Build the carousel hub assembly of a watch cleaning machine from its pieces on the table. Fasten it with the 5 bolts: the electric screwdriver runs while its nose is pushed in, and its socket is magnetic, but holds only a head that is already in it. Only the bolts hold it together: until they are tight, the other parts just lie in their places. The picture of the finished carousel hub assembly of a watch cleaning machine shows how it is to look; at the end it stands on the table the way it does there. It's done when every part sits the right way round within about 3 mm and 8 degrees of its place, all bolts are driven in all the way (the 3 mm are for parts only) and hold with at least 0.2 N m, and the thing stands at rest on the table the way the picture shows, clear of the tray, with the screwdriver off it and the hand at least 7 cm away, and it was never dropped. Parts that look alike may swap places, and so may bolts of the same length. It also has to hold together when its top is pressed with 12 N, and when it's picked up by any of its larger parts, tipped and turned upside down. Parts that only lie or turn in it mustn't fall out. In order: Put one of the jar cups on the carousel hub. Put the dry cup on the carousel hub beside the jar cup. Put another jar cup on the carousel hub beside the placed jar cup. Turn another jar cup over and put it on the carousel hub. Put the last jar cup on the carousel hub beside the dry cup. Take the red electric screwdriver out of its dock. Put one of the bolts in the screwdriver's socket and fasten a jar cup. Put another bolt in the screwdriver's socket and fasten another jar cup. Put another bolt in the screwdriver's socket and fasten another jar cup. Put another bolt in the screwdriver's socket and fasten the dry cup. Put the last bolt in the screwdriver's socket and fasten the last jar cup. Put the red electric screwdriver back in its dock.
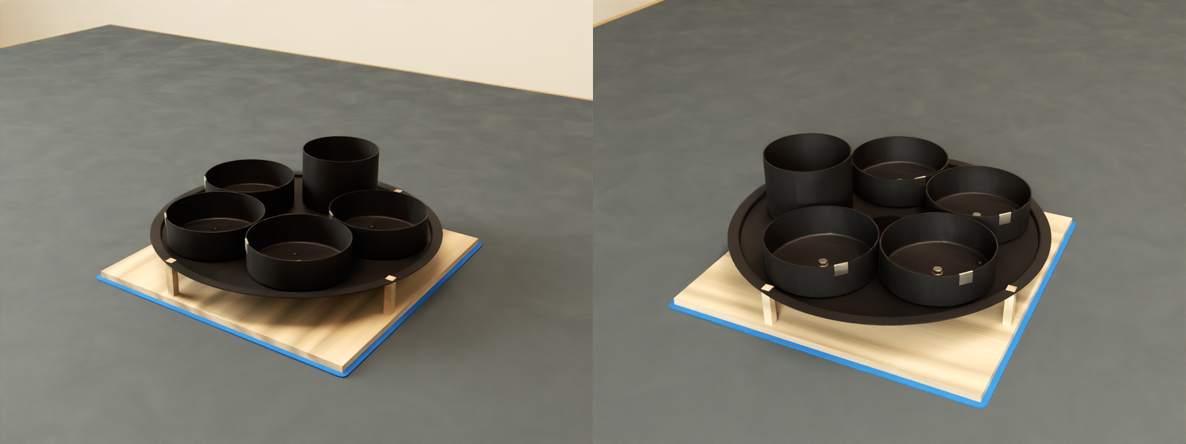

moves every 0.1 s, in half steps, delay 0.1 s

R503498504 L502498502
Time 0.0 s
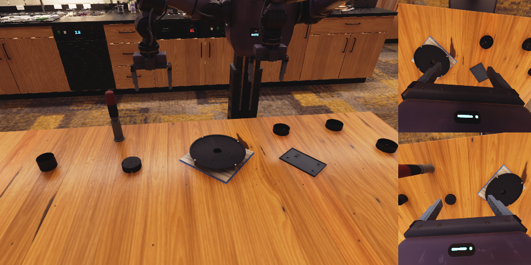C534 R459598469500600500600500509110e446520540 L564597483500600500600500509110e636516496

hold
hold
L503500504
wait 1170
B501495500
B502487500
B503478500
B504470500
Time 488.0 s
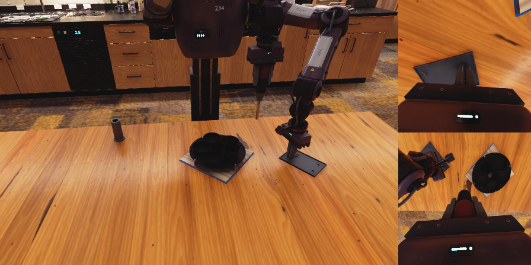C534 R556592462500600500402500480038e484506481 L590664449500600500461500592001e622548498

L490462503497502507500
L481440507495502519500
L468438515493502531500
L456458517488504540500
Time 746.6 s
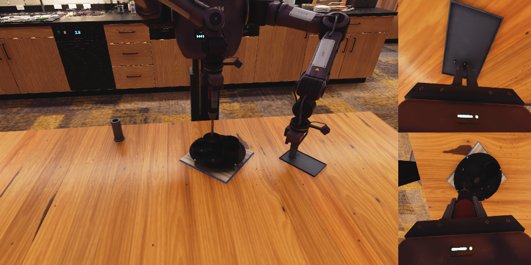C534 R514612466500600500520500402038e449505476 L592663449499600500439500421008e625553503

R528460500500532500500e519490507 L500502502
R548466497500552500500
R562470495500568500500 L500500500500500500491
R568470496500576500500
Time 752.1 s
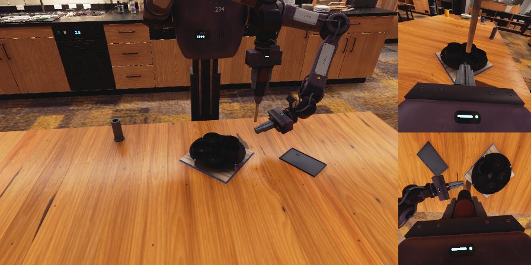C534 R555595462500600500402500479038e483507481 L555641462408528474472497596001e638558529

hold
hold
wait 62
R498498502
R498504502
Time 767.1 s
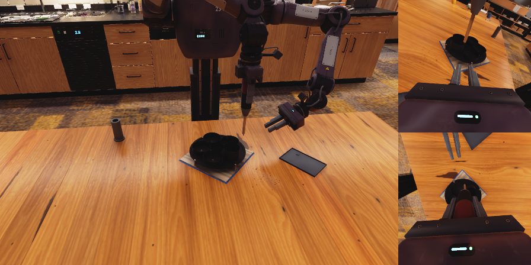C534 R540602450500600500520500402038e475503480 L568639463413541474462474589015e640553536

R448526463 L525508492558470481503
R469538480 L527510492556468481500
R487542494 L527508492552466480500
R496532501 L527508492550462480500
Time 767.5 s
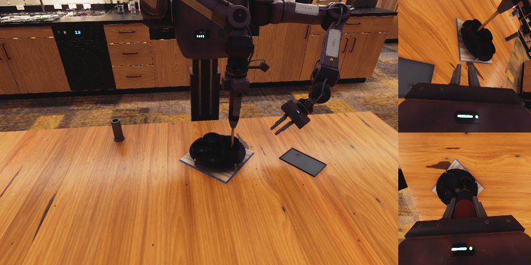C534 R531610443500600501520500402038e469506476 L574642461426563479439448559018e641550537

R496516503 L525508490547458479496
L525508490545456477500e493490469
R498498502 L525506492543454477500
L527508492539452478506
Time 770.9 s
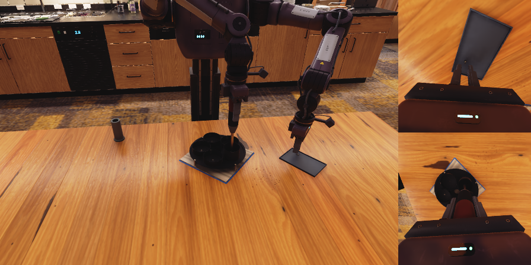C534 R531614443500600500520500402038e469509475 L597659453499600500446499416014e630551508

hold
hold
hold
hold
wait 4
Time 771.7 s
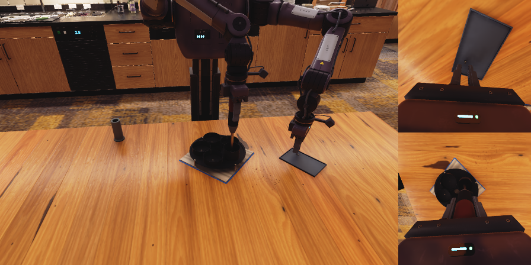C534 R531614443500600500520500402038e469509475 L597659453499600500446499416014e630551508

hold
hold
hold
hold
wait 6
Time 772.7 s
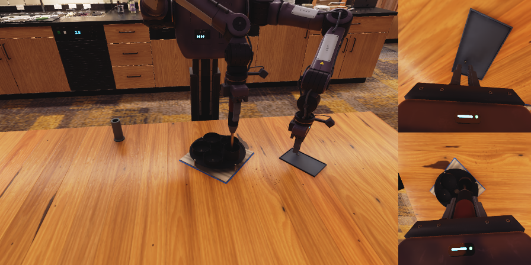C534 R531614443500600500520500402038e469509475 L597659453499600500446499416014e630551508

hold
hold
hold
hold
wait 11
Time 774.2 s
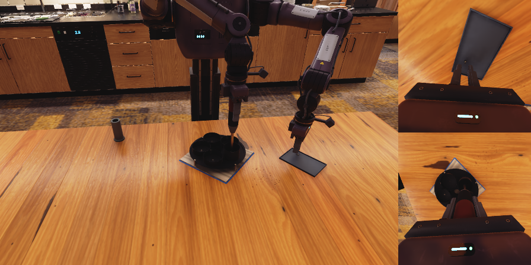C534 R531614443500600500520500402038e469509475 L597659453499600500446499416014e630551508

hold
hold
hold
hold
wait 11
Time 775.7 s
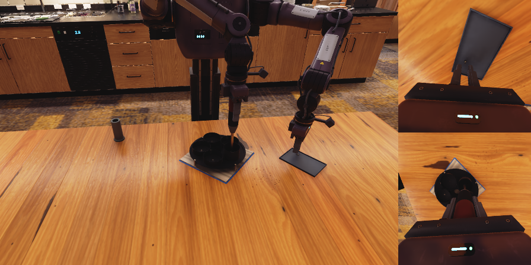C534 R531614443500600500520500402038e469509475 L597659453499600500446499416014e630551508

hold
hold
hold
hold
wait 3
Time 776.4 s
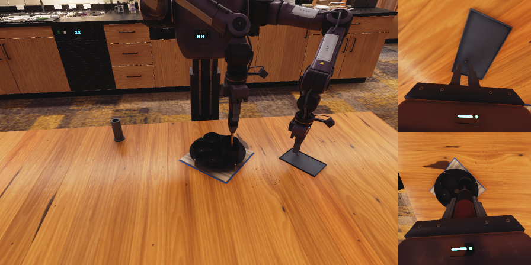C534 R531614443500600500520500402038e469509475 L597659453499600500446499416014e630551508

hold
hold
hold
hold
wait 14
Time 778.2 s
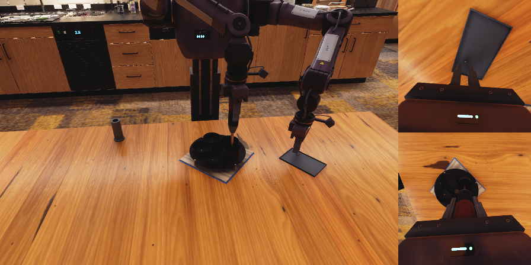C534 R531614443500600500520500402038e469509475 L597659453499600500446499416014e630551508

hold
hold
hold
hold
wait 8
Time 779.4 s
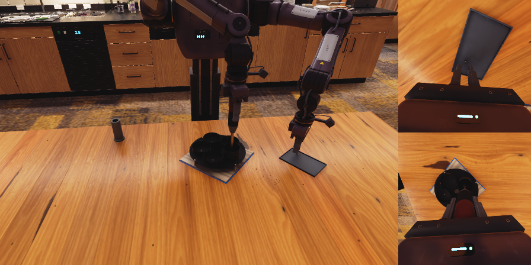C534 R531614443500600500520500402038e469509475 L597659453499600500446499416014e630551508

hold
hold
hold
hold
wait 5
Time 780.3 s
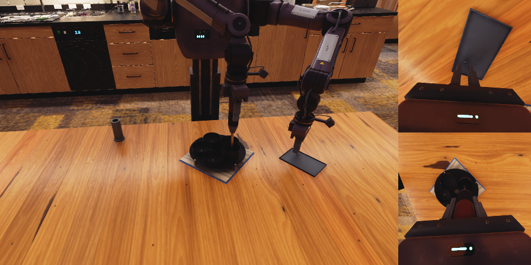C534 R531614443500600500520500402038e469509475 L597659453499600500446499416014e630551508

hold
hold
hold
hold
hold
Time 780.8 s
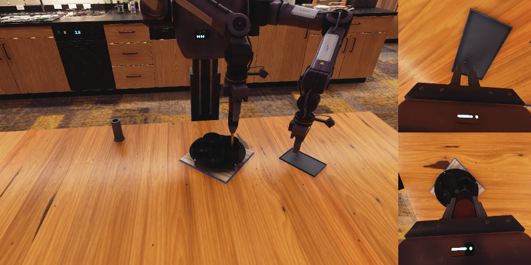C534 R531614443500600500520500402038e469509475 L597659453499600500446499416014e630551508

hold
hold
hold
hold
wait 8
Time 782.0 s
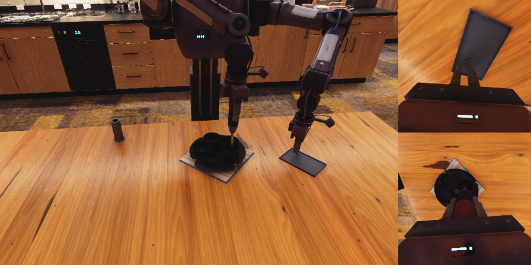C534 R531614443500600500520500402038e469509475 L597659453499600500446499416014e630551508

hold
hold
hold
hold
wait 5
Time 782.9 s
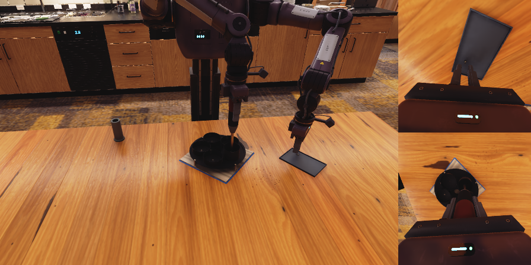C534 R531614443500600500520500402038e469509475 L597659453499600500446499416014e630551508

hold
hold
hold
hold
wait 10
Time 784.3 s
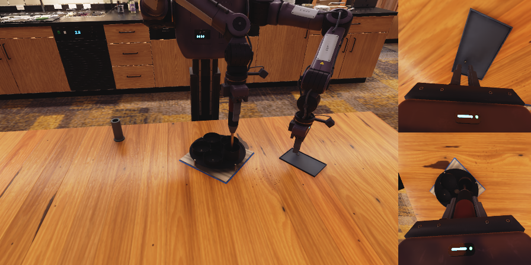C534 R531614443500600500520500402038e469509475 L597659453499600500446499416014e630551508

hold
hold
hold
hold
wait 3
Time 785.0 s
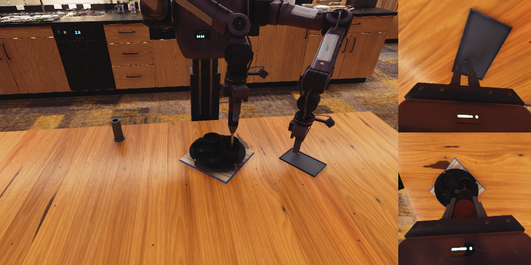C534 R531614443500600500520500402038e469509475 L597659453499600500446499416014e630551508

hold
hold
hold
hold
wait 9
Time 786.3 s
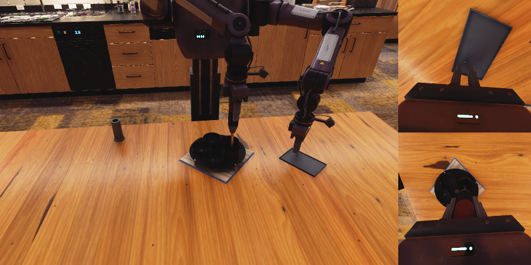C534 R531614443500600500520500402038e469509475 L597659453499600500446499416014e630551508

hold
hold
hold
hold
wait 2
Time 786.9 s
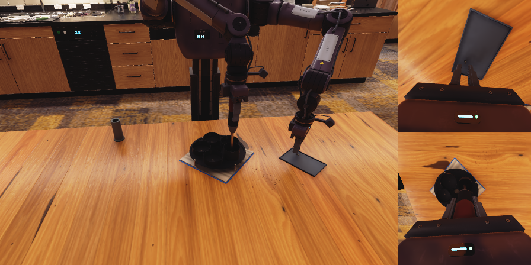C534 R531614443500600500520500402038e469509475 L597659453499600500446499416014e630551508

hold
hold
hold
hold
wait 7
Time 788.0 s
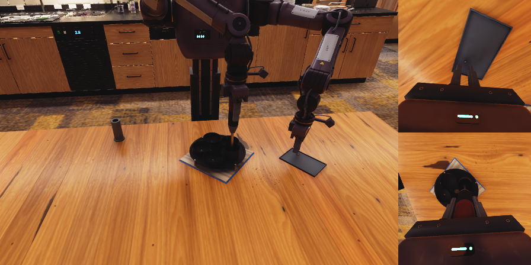C534 R531614443500600500520500402038e469509475 L597659453499600500446499416014e630551508

hold
hold
hold
hold
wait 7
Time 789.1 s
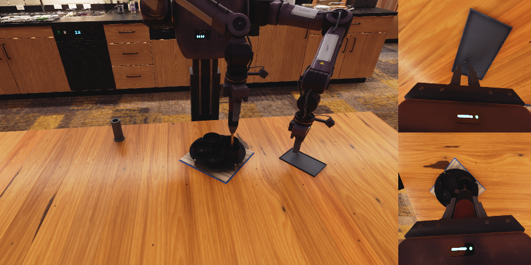C534 R531614443500600500520500402038e469509475 L597659453499600500446499416014e630551508

hold
hold
hold
hold
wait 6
